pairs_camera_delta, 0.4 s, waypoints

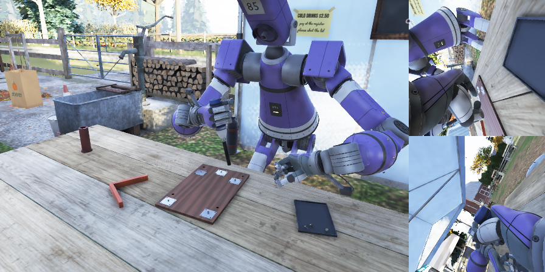R 100 -85 818, 95 -19 -24, -18 32 -93, 0, tips 35 64 103, 20 38 68, 6 37 68, -9 33 62. L 205 134 837, -84 48 26, -14 26 -95, 4, tips 18 -33 106, 18 -61 108, 6 -43 73, -10 -41 66. Base. Camera 498, 0 -94 -35

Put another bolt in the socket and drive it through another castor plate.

R: position x=-67 y=-21 z=+44 rotation rx=+3.8 ry=+6.5 rz=+13.3 thumb thumb_x=+0 thumb_y=+2 thumb_z=-1 index index_x=+2 index_y=+7 index_z=-10 middle middle_x=-1 middle_y=+7 middle_z=-10 ring ring_x=-1 ring_y=+11 ring_z=-8 | L: position x=-6 y=-5 z=+18 rotation rx=+0.7 ry=-10.2 rz=-26.3 grip=+1 thumb thumb_x=+0 thumb_y=+0 thumb_z=+0 index index_x=+0 index_y=+0 index_z=+0 middle middle_x=+0 middle_y=-1 middle_z=+1 ring ring_x=+0 ring_y=+0 ring_z=+0 | base forward=+0 left=+0 turn_left=+0.0
